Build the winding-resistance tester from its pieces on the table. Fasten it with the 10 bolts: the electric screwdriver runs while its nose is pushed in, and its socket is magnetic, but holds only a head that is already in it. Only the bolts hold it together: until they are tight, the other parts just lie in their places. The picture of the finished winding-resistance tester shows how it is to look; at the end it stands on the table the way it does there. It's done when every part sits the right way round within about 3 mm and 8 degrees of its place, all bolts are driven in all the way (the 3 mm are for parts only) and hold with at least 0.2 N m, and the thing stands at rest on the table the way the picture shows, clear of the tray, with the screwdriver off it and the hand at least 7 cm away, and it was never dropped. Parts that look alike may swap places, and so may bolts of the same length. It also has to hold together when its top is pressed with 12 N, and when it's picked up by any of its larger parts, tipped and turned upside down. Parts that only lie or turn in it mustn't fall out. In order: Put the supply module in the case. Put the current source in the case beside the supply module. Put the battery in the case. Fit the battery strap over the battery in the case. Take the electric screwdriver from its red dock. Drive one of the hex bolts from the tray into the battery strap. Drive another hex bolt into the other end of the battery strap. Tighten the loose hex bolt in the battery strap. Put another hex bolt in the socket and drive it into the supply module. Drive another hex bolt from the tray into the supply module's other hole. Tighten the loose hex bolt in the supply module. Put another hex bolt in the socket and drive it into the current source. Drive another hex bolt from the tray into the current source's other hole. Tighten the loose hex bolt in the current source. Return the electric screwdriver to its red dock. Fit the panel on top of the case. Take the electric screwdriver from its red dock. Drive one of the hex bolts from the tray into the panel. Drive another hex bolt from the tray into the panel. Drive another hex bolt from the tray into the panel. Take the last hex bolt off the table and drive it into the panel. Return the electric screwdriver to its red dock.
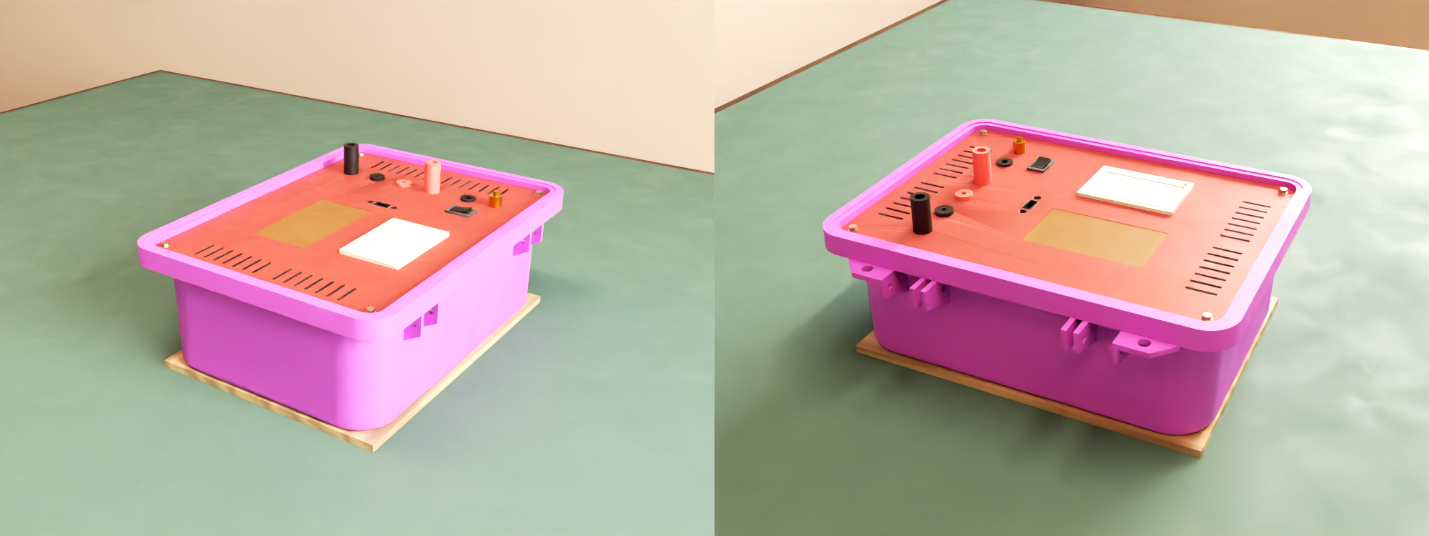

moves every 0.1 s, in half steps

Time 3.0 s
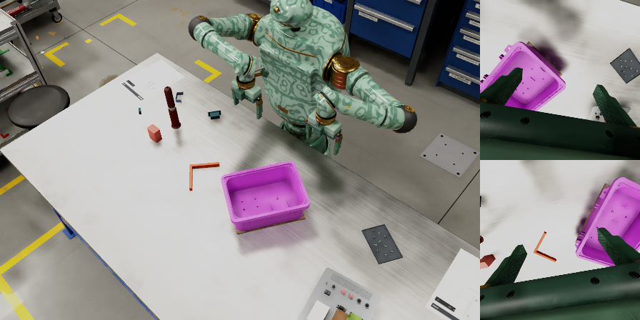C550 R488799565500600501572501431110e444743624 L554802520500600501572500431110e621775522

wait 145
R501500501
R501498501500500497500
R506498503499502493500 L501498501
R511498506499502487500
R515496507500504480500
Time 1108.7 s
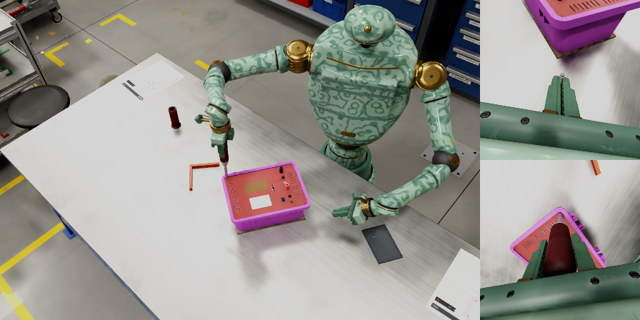C550 R464812524499600499521501598035e461774594 L565860485422557525536509593002e667821512

R501506501 L494500520520488503500
L498500510510496502500
hold
hold
L500500500500500500500
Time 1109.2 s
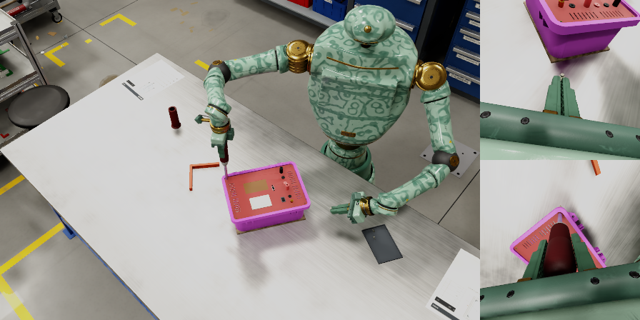C550 R464812524499600499521501598035e461774594 L565860487420554526532501595002e668822513

hold
R500506500
hold
hold
hold
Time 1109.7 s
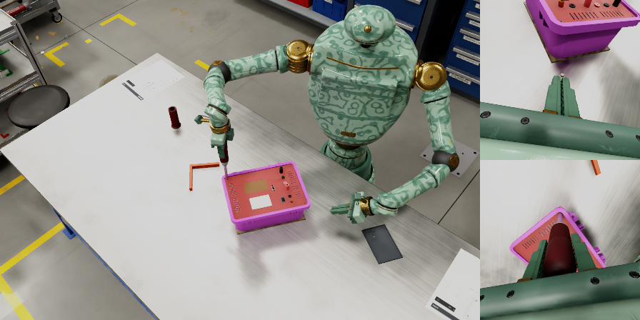C550 R463812524499600499521501598035e461774594 L565860487420553526532500595002e668822513

R503504500
hold
hold
R501506501
R501504501
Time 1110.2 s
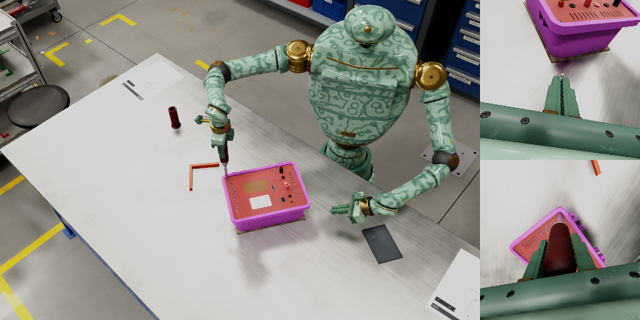C550 R464812524499600499521501598035e461774594 L565860487420553526532501595002e668822513

hold
hold
hold
hold
hold
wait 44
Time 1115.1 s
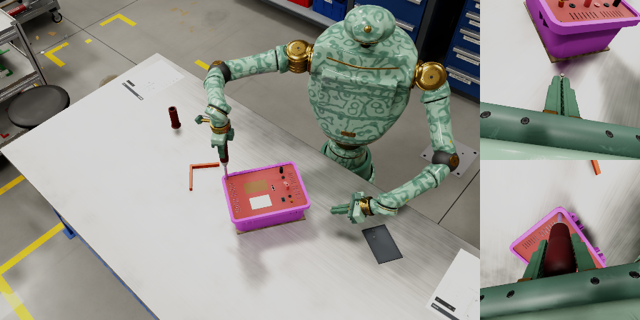C550 R464812524499600499521501598035e461774594 L565860487420553526532501595002e668822513

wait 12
R501502501
R501498501
R501492501
R503484500
R506466500
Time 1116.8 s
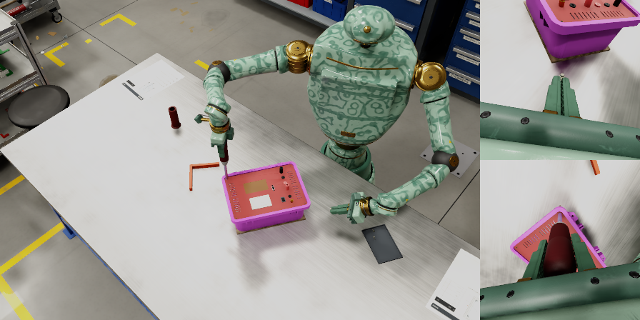C550 R464810524500600500521500598035e461774594 L564860487420554526532500595002e668822513

R513450499499498499500 L501498501
R524446493499496499500
R538446485499494499500
R557452478499490496500
R574460473499488496500
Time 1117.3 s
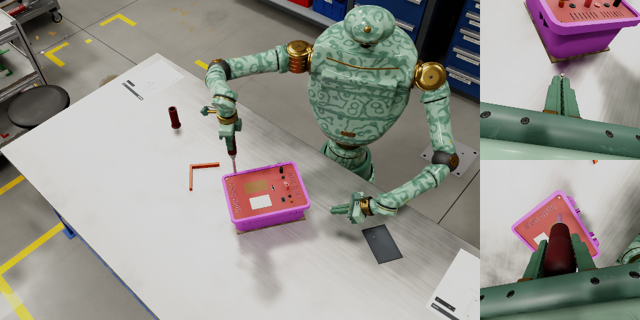C550 R474797520502600499515501599035e462768588 L564860487420554526532500595002e668822513

R584472469499488496500
R588480468497490494500
R590488466497490494500
R591490465497488494500
R592492466497488494500
